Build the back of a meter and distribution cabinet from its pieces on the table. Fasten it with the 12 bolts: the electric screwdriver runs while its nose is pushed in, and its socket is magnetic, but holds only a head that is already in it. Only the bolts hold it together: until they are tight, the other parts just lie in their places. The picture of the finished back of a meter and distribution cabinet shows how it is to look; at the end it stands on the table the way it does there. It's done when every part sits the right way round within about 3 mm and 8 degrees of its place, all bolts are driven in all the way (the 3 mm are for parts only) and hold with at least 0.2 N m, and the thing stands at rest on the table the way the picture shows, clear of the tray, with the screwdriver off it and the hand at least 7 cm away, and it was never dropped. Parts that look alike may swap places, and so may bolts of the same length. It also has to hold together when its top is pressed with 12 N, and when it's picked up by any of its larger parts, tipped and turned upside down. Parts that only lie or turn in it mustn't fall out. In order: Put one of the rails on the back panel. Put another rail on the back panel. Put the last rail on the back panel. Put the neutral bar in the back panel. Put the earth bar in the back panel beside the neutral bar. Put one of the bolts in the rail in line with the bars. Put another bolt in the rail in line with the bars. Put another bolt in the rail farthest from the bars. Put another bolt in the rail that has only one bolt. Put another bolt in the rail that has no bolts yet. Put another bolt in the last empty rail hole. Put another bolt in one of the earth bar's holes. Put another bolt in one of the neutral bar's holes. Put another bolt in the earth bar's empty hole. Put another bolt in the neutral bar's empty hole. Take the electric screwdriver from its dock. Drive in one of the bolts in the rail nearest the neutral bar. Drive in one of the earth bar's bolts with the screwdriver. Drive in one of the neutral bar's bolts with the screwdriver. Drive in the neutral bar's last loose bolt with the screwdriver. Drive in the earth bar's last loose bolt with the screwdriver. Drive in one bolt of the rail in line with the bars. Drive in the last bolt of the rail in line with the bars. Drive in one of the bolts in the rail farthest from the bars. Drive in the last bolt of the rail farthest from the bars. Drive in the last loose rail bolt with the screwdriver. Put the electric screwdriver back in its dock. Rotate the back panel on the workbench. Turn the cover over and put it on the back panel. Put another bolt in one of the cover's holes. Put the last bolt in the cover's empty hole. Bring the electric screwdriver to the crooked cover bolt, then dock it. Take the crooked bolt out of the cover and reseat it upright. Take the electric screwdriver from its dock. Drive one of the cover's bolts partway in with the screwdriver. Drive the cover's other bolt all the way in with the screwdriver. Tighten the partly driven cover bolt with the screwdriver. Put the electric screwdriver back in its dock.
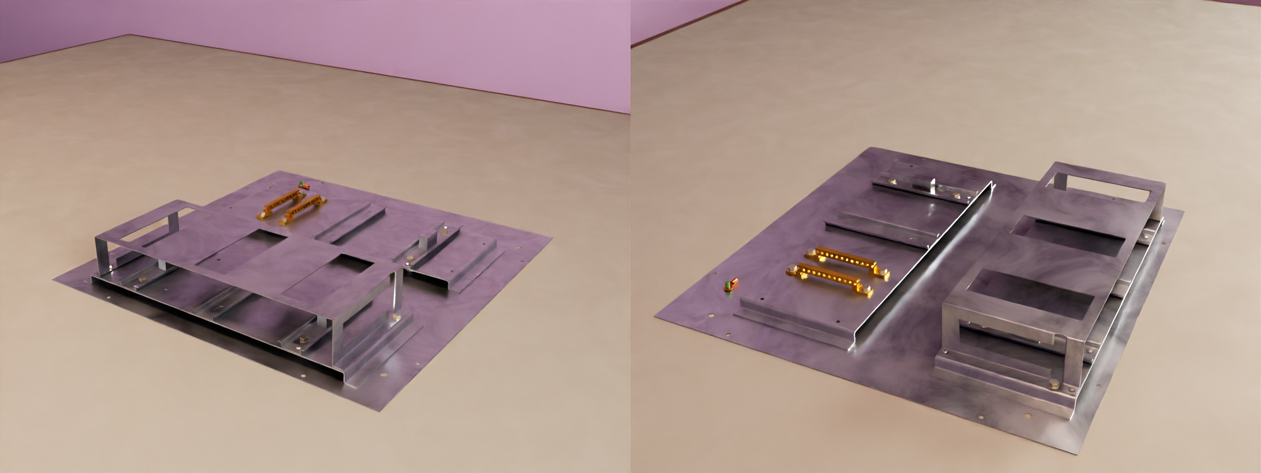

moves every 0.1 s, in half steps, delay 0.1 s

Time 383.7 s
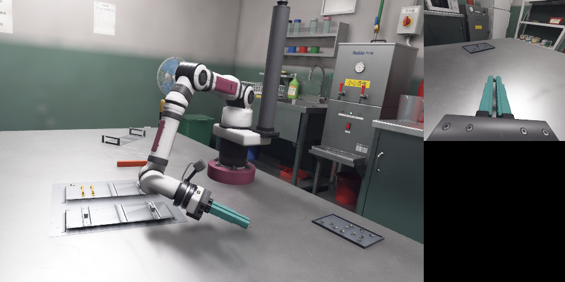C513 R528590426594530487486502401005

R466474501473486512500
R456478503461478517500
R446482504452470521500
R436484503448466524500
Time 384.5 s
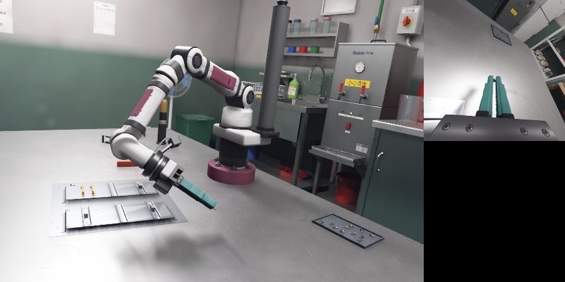C513 R506581426587550497528447420005

R432494503450458526500
R432494501452456527500
R432494499456454525500
R432494499458454525500
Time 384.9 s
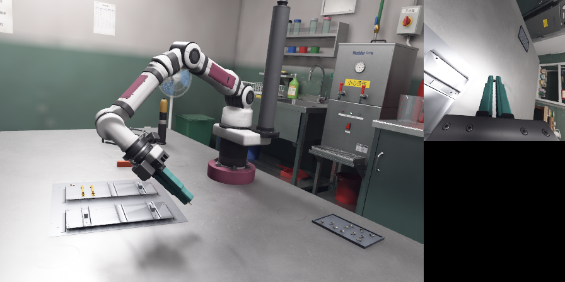C513 R490578426575566501562431463005

R434496499458452525500
R432498499460450525500
R428498501462448527500
R424498502464446527500
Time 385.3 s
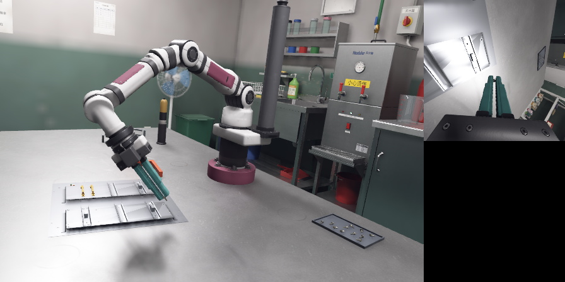C513 R478577426563578503578437504005

R419498504466442528500
R417502506468440530500
R419502506472440530500
R421500504476438530500
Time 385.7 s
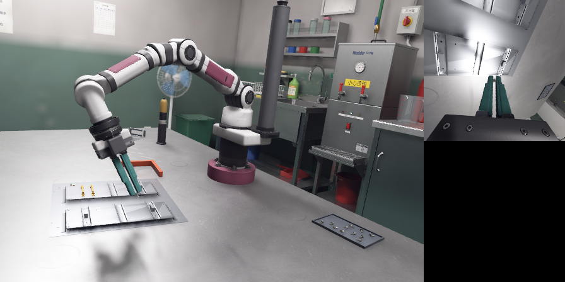C513 R459577428542591504574464557005

R422502502478436532500
R420504500480436533500
R424508498484438531500
R432514501490442529500
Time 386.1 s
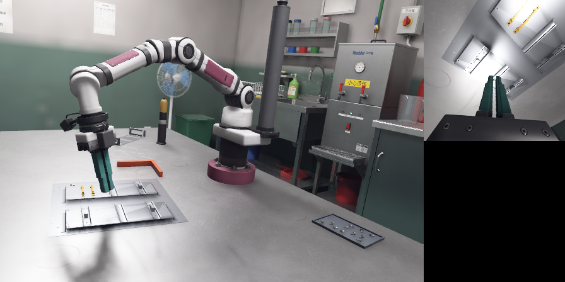C513 R443577430519598503544489589005

R444520502492454525500
R456526499495466518500
R472530498497480512500
R486528497498492506500
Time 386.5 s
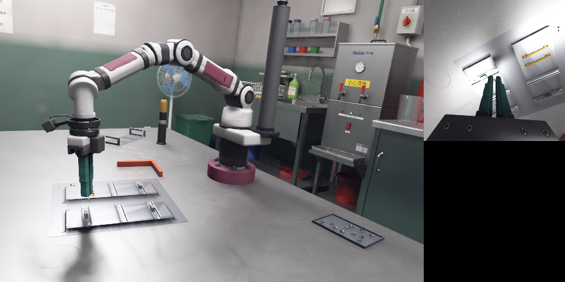C513 R432582430503600501515498599005

R496522498
R500512498
hold
R502502500
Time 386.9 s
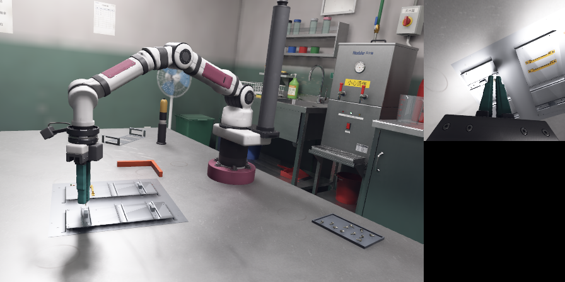C513 R431586430502600500513500599005

hold
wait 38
R500502500
R498504498
R498508498
